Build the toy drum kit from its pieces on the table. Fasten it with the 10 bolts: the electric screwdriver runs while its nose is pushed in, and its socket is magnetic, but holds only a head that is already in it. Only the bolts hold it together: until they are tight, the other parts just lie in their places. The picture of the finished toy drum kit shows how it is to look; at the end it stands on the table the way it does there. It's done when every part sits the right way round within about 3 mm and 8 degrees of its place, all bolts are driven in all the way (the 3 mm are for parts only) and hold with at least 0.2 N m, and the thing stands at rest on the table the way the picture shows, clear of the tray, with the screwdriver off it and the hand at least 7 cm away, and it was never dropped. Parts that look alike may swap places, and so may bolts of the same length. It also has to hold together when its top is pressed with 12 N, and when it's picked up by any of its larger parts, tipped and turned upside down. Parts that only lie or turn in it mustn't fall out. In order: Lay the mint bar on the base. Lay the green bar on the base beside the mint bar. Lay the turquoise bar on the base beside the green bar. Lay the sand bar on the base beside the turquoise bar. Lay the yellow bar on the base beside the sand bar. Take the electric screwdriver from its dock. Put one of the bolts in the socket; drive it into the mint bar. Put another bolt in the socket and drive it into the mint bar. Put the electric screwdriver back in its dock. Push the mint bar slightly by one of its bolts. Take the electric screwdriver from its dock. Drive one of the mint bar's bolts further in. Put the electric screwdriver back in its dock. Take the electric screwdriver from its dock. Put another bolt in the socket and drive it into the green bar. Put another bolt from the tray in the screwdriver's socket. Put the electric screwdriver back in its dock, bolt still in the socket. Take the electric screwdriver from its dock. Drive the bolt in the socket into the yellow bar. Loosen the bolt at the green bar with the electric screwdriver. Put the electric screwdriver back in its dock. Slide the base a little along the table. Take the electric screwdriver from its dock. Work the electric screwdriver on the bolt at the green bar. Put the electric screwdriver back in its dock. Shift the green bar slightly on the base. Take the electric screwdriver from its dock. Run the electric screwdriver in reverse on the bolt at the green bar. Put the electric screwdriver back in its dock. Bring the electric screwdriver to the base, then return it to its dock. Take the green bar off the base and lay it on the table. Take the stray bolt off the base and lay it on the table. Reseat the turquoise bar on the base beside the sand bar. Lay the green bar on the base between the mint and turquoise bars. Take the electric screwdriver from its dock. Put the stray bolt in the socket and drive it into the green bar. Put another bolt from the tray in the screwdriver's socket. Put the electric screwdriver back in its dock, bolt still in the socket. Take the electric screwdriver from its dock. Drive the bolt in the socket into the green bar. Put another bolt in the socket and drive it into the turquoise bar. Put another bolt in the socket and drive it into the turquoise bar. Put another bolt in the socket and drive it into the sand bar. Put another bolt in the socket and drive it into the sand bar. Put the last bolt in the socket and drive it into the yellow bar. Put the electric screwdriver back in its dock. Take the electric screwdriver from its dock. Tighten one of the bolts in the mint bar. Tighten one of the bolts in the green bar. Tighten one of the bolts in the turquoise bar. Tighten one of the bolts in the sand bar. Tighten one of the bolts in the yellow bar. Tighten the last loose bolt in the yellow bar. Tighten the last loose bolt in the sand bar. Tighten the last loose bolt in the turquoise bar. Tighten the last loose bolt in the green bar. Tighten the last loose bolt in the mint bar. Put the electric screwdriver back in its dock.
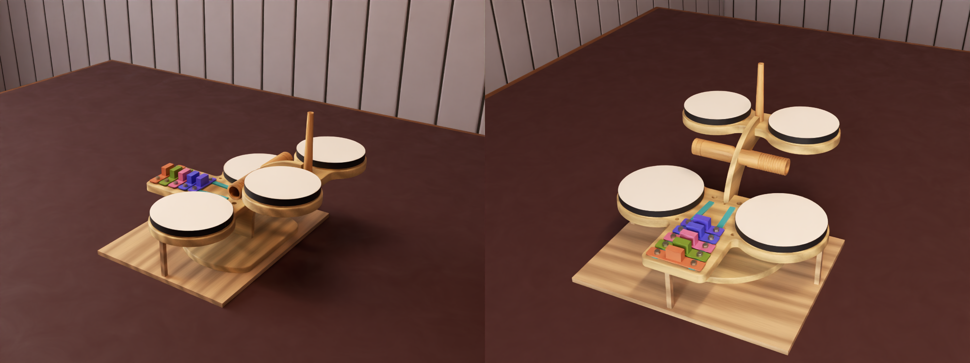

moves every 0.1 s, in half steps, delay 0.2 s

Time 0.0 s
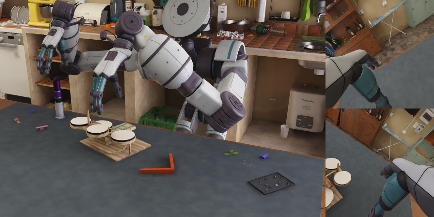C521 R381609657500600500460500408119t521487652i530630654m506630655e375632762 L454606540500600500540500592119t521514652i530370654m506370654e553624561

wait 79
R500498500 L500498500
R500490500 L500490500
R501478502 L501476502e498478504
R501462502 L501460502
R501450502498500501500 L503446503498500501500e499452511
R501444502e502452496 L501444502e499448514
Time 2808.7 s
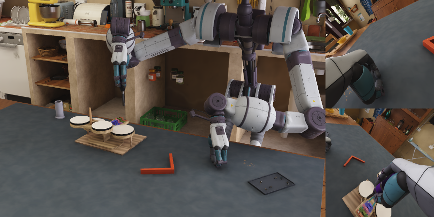C521 R454626656502600502489502401025t522535653i533580655m509581654e449628778 L553696594497600497478503598000t525456634i527428636m509446593e662665630

Rt501523493m500487494 Lt499500500
hold
hold
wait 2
Lt500497500i500503500
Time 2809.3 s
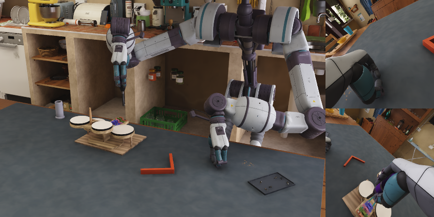C521 R454626656502600502489502401025t522535653i533580655m509581654e449629778 L553696594497600497478503598000t524455633i527428635m509446593e662665630

Lt500495500i500505500
hold
Lt500496500i500504500
Lt500500499i500501500
Lt500500499m500500497
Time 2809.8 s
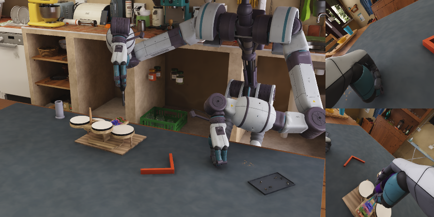C521 R454626656502600502489502401025t522535653i533580655m509581654e449629778 L553696594497600497478503598000t524450633i528433635m509446593e662665630

Rt502524493 Lt500499499i500501499m500500496
Li500501500m500500496
hold
Lm500500498
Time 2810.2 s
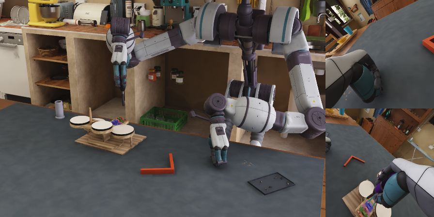C521 R454626656502600502489502401025t523535653i533580655m509581654e449629778 L553696594497600497478503598000t524450632i528433634m509446589e662665630

hold
Rt501523493
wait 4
Li500501500
L500500500m500500499
L500496500m500500498
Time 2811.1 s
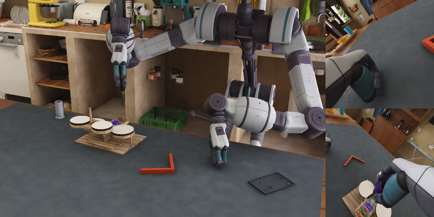C521 R454626656502600502489502401025t523535653i533580655m509581654e449628778 L553696594497600497478503598000t524450632i528434635m509446587e662665630

L500492500
L500488500i500501499
L500488500m500500499
L501490502e500492493
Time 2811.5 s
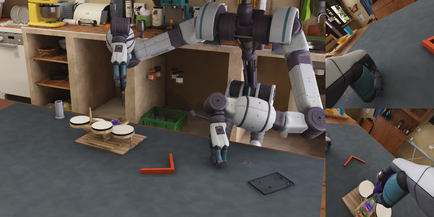C521 R454626656502600502489502401025t523535653i533580655m509581654e449628778 L553695594497600497478503598000t524450633i528434635m509446585e662665630

hold
hold
hold
hold
